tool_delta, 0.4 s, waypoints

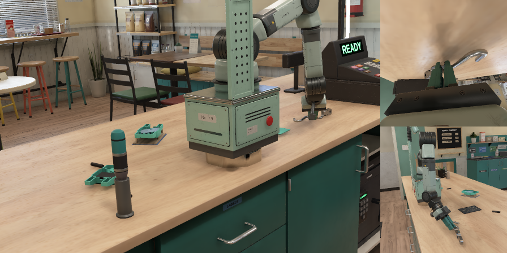R 492 521 2041, 13 72 68, -99 5 13, 10. Camera 552, -1 26 97, 100 5 0

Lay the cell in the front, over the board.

R481501494504531491490
